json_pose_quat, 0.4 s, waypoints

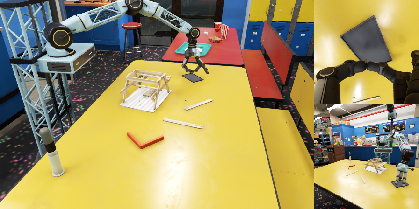R 842 373 52, 4 -23 -97, 100 9 2, 0, tips 0 -13 158, 30 111 168, 0 10 160, -30 110 168. Base. Camera 825 -1326 729, -12 86 -49, 99 14 -1
{"arm": {"position": [0.842, 0.373, 0.052], "rotation": [0.092, 0.669, 0.734, -0.071], "gripper": 0.000, "thumb": [0.000, -0.013, 0.158], "index": [0.030, 0.111, 0.168], "middle": [0.000, 0.010, 0.160], "ring": [-0.030, 0.110, 0.168]}, "base": [0.000, 0.000, 0.000]}

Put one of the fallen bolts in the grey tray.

{"arm": {"position": [0.849, 0.385, 0.029], "rotation": [0.071, 0.669, 0.739, -0.044], "thumb": [0.000, -0.011, 0.157], "index": [0.030, 0.111, 0.167], "middle": [0.000, 0.007, 0.159], "ring": [-0.030, 0.111, 0.168]}}
